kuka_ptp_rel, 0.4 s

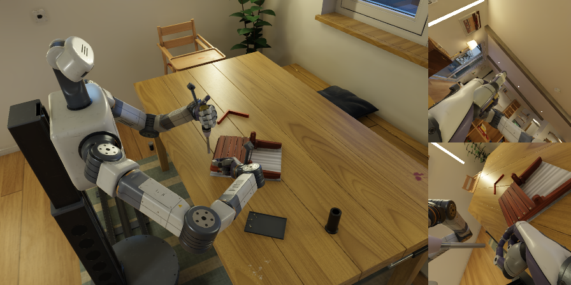R joints 63 56 -81 93 144 -62 20, 441 -123 188, -72 68 -11, 63 58 -52, 0, tips 18 41 106, 19 53 108, 7 45 63, -10 43 56, -22 42 51. L joints 37 10 -41 104 126 -42 17, 394 -131 414, -72 -65 24, -69 64 -33, 0, tips 69 -93 80, 22 -49 86, 5 -43 81, -11 -41 78, -29 -44 74. Torso joints 679. Base. Camera 132 -1002 1037, 27 73 -63, 92 -40 -7

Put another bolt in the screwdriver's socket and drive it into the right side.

R: PTP_REL {A1 -6.99, A2 -8.02, A3 5.78, A4 -11.20, A5 5.86, A6 -13.38, A7 1.25}
L: PTP_REL {A1 -0.14, A2 -0.01, A3 0.02, A4 -0.08, A5 0.06, A6 -0.12, A7 -0.20}
SET_torso({t1 1.1})
